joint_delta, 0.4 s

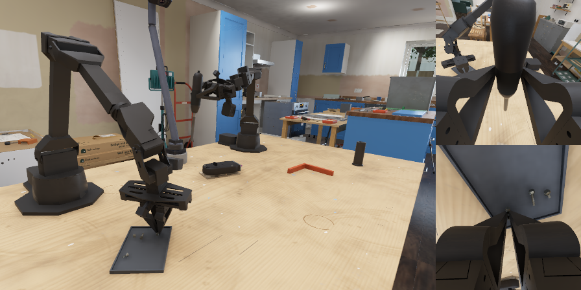R joints 8 15 112 13 57 -117, 409 -384 18, -10 18 -98, -89 -46 1, 2. L joints 60 18 78 72 43 104, 238 -109 303, -21 -93 -29, -98 20 9, 32. Camera 836 -689 337, -64 74 -23, 75 66 4

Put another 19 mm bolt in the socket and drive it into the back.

R524462486479557531498 L500500500500500500490
